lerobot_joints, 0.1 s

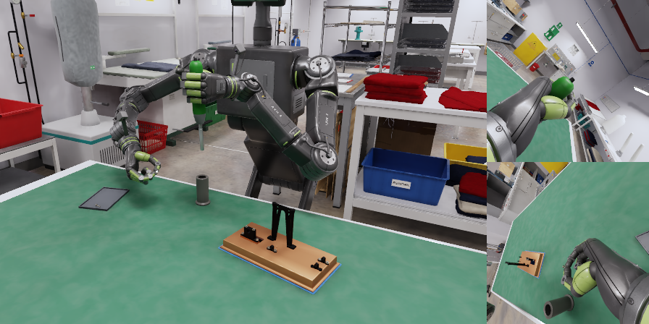R joints 30 60 -48 107 101 -33 54, 448 -134 118, -16 95 -28, 89 2 -45, 0, tips 18 39 106, 19 51 108, 6 44 71, -10 40 63, -21 40 57. L joints 44 17 -47 130 -13 -67 131, 490 -31 412, 53 -85 6, -84 -53 -13, 0, tips 35 -63 103, 20 -36 70, 5 -35 70, -9 -31 65, -21 -30 63. Torso joints 390. Base. Camera 1270 567 562, -83 -42 -36, -46 89 1
{"right_j1.pos": 29.8, "right_j2.pos": 60.1, "right_j3.pos": -48.4, "right_j4.pos": 106.8, "right_j5.pos": 101.5, "right_j6.pos": -33.2, "right_j7.pos": 54.5, "right_grip.pos": 0, "right_thumb_x.pos": 17.9, "right_thumb_y.pos": 38.6, "right_thumb_z.pos": 106.5, "right_index_x.pos": 19.5, "right_index_y.pos": 51.5, "right_index_z.pos": 107.5, "right_middle_x.pos": 6.3, "right_middle_y.pos": 43.6, "right_middle_z.pos": 71.2, "right_ring_x.pos": -9.6, "right_ring_y.pos": 40.3, "right_ring_z.pos": 63.1, "right_little_x.pos": -21.5, "right_little_y.pos": 39.9, "right_little_z.pos": 57.3, "left_j1.pos": 44.3, "left_j2.pos": 16.6, "left_j3.pos": -47.0, "left_j4.pos": 130.0, "left_j5.pos": -13.1, "left_j6.pos": -66.9, "left_j7.pos": 131.3, "left_grip.pos": 0, "left_thumb_x.pos": 35.4, "left_thumb_y.pos": -63.1, "left_thumb_z.pos": 102.8, "left_index_x.pos": 19.7, "left_index_y.pos": -35.9, "left_index_z.pos": 69.8, "left_middle_x.pos": 5.5, "left_middle_y.pos": -34.5, "left_middle_z.pos": 69.6, "left_ring_x.pos": -9.0, "left_ring_y.pos": -30.7, "left_ring_z.pos": 65.0, "left_little_x.pos": -21.5, "left_little_y.pos": -29.6, "left_little_z.pos": 63.2, "t1.pos": 390.5, "forward.pos": 0.0, "left.pos": 0.0, "turn_left.pos": 0.0}

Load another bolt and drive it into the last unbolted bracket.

{"right_j1.pos": 26.3, "right_j2.pos": 54.4, "right_j3.pos": -45.1, "right_j4.pos": 102.8, "right_j5.pos": 113.5, "right_j6.pos": -33.9, "right_j7.pos": 38.6, "right_grip.pos": 0, "right_thumb_x.pos": 18.8, "right_thumb_y.pos": 39.7, "right_thumb_z.pos": 106.2, "right_index_x.pos": 19.8, "right_index_y.pos": 50.8, "right_index_z.pos": 106.4, "right_middle_x.pos": 6.2, "right_middle_y.pos": 43.7, "right_middle_z.pos": 70.6, "right_ring_x.pos": -9.7, "right_ring_y.pos": 40.3, "right_ring_z.pos": 63.1, "right_little_x.pos": -21.3, "right_little_y.pos": 39.9, "right_little_z.pos": 57.4, "left_j1.pos": 45.0, "left_j2.pos": 13.6, "left_j3.pos": -49.7, "left_j4.pos": 128.0, "left_j5.pos": -14.7, "left_j6.pos": -66.4, "left_j7.pos": 131.8, "left_grip.pos": 0, "left_thumb_x.pos": 34.3, "left_thumb_y.pos": -65.5, "left_thumb_z.pos": 101.2, "left_index_x.pos": 20.5, "left_index_y.pos": -44.0, "left_index_z.pos": 54.9, "left_middle_x.pos": 5.3, "left_middle_y.pos": -45.5, "left_middle_z.pos": 58.7, "left_ring_x.pos": -10.3, "left_ring_y.pos": -43.7, "left_ring_z.pos": 54.0, "left_little_x.pos": -21.0, "left_little_y.pos": -39.4, "left_little_z.pos": 48.2, "t1.pos": 390.7, "forward.pos": 0.0, "left.pos": -0.1, "turn_left.pos": 0.0}
